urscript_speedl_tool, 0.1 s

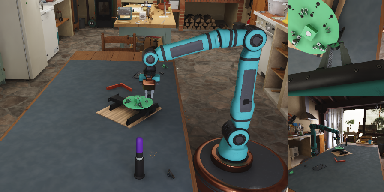R 37 697 1483, 1 100 -1, 100 -1 -6, 21. Base. Camera 846, 0 43 90, 100 -1 0

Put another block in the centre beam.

speedl(in_tool([0.166, -0.011, 0.025, 0.02, 0.02, -1.16]), a=5)
rq_move(228)
set_base([0.000, 0.000, 0.00])
